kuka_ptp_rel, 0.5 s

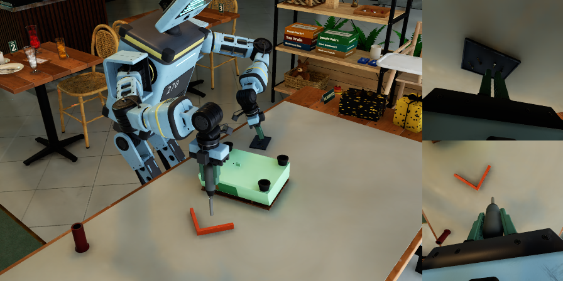R joints 114 61 -77 59 -97 103 -88, 539 -570 284, 0 0 -100, 100 -8 0, 32. L joints 100 33 -111 115 -132 76 -70, 446 146 33, 33 10 -94, -28 96 0, 8. Torso joints 442. Base. Camera 1046 -1544 1060, -39 77 -51, 90 44 -4

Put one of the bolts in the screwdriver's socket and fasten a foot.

R: GRIP(0.0)
L: PTP_REL {A1 -1.19, A2 -0.38, A3 -0.44, A4 -1.15, A5 -1.07, A6 -0.65, A7 0.47}
L: GRIP(8.9)
